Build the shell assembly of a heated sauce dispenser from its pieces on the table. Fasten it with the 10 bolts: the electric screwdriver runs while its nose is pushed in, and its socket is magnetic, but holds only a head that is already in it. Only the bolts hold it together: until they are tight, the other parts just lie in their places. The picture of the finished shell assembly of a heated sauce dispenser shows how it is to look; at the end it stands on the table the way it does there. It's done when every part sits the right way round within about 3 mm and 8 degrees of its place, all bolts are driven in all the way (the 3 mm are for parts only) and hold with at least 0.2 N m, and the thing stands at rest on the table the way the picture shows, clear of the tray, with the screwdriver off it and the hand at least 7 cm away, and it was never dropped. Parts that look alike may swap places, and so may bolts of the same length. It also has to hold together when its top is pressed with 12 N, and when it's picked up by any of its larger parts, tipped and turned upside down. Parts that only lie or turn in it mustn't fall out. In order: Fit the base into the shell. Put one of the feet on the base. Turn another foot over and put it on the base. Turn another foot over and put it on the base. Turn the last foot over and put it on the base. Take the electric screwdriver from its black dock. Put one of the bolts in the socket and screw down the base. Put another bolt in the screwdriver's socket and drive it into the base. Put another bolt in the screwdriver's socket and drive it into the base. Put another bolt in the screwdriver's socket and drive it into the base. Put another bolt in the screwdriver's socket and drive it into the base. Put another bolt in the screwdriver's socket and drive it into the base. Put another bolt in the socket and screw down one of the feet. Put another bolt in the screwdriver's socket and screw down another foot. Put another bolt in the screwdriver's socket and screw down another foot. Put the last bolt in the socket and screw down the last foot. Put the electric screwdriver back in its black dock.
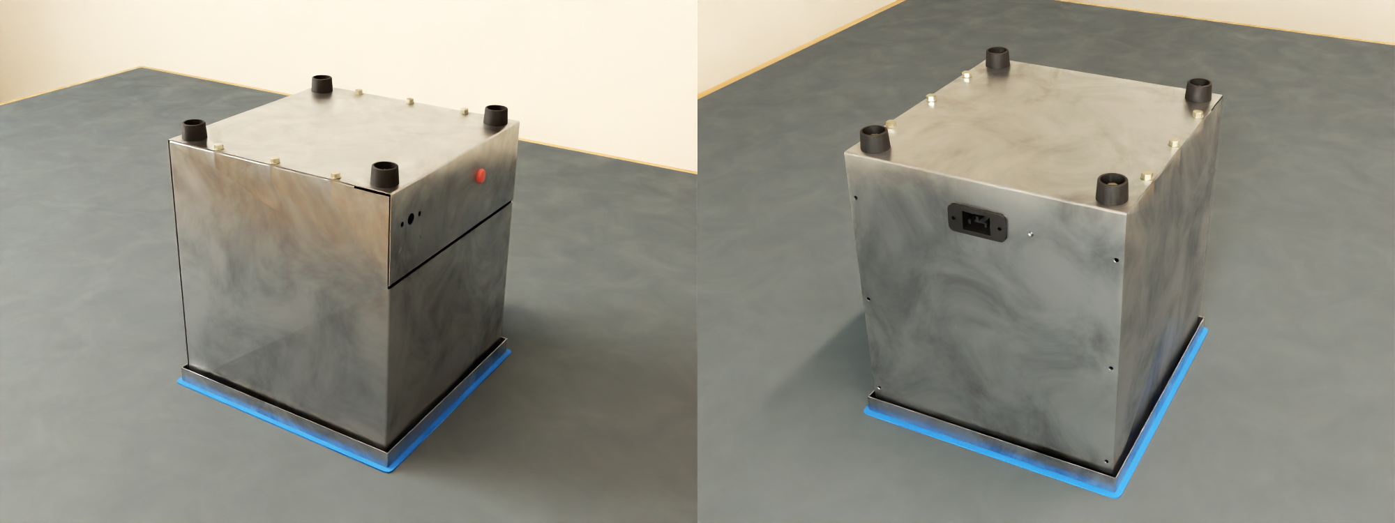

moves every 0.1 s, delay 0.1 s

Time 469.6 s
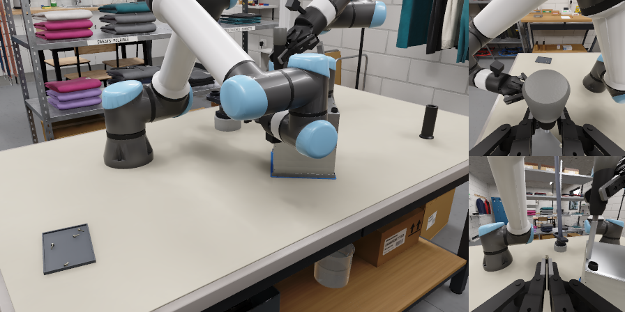C523 R513577505463506593593500537002 L529550527434557451441501581029

hold
hold
hold
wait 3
L500504500
hold
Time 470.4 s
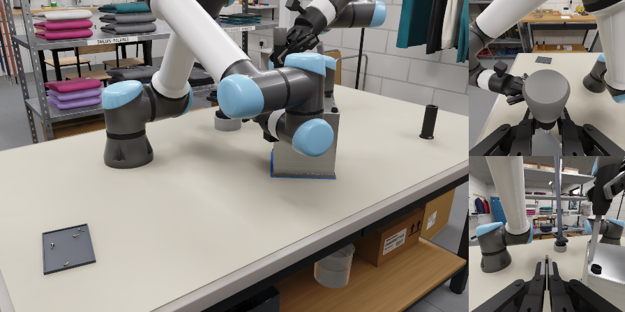C523 R512578506464506593593500536002 L529550527434557451441501581029

L500504500
L499503499
R500500501
hold
hold
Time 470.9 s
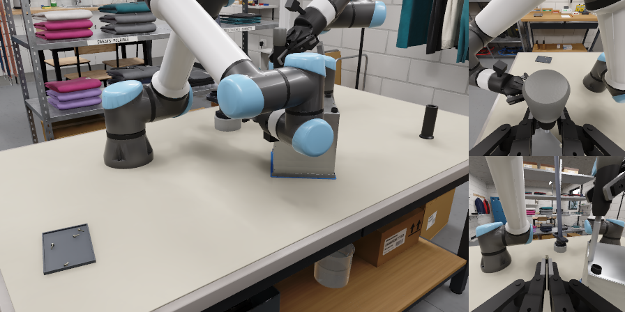C523 R512578506464506593593500536002 L529550526434557451441500581029

L500504500
hold
hold
L501503500
hold
